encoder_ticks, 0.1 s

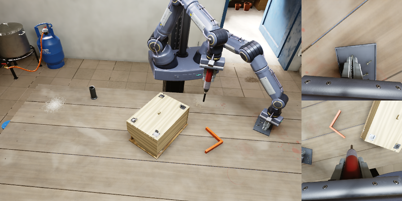R joints -56 42 -42 81 9 73 42, 470 -20 365, -1 1 -100, -42 -91 -1, 32. L joints 0 77 -49 64 39 47 85, 568 373 16, 0 0 -100, -83 -56 0, 2. Torso joints 590. Base. Camera 1309 -475 1033, -73 14 -67, 18 98 1
1409,2522,1568,2974,2150,2883,2525,32,2046,2923,1496,2776,2491,2583,3010,2,590,0,0,2048

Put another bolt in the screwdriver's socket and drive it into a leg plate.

1407,2522,1568,2973,2149,2886,2526,22,2031,2889,1502,2806,2488,2592,2994,0,591,0,0,2048
